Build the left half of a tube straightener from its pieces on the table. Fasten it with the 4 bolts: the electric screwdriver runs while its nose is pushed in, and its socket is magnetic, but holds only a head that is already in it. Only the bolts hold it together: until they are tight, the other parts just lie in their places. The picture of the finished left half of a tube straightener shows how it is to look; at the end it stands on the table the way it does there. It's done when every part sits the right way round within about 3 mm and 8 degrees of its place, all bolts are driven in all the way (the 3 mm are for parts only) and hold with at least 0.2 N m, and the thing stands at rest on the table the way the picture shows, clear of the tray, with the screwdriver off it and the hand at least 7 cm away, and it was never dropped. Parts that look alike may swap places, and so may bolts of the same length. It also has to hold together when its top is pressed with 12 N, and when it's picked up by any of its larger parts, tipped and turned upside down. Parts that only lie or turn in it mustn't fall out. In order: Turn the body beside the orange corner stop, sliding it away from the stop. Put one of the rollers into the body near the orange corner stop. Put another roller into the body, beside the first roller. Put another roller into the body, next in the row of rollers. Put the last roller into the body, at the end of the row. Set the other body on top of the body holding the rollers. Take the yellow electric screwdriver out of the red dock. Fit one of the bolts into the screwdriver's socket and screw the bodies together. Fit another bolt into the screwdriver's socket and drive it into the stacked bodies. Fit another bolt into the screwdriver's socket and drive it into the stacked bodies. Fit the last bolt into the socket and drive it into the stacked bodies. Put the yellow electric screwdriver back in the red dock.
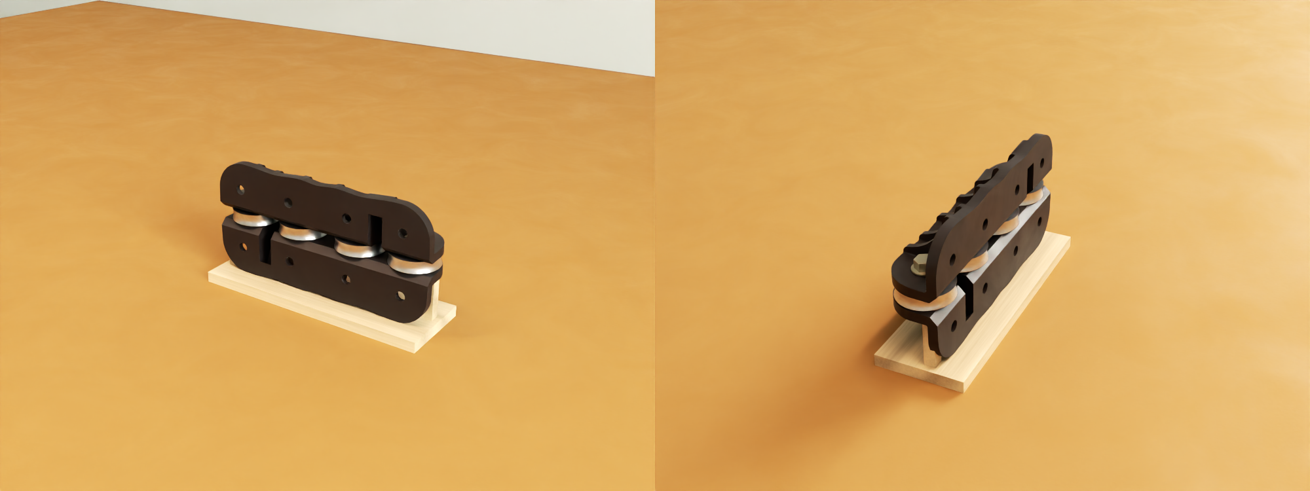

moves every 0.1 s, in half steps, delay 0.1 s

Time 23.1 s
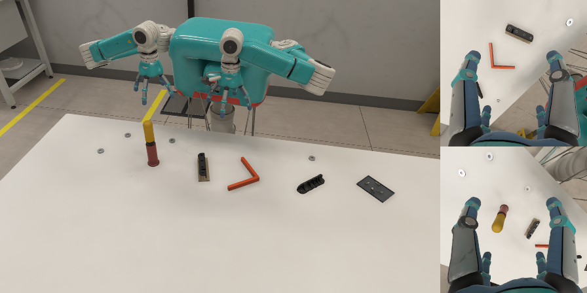C541 R443655498500600500595500470126t500427623i572500623m500572623r428500623e386634529 L511652477499600500405499530126t500573623i573500623m500427623r427500623e579624473

hold
hold
hold
R500496503
hold
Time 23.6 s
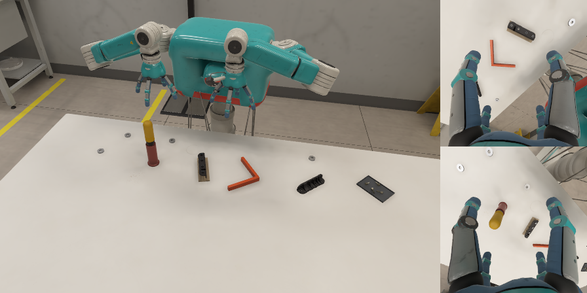C541 R445655497500600500596500472126t500427623i572500623m500572623r428500623e387634528 L513652477499600500404499528126t500573623i573500623m500427623r427500623e581624473

hold
B500500500
hold
hold
hold
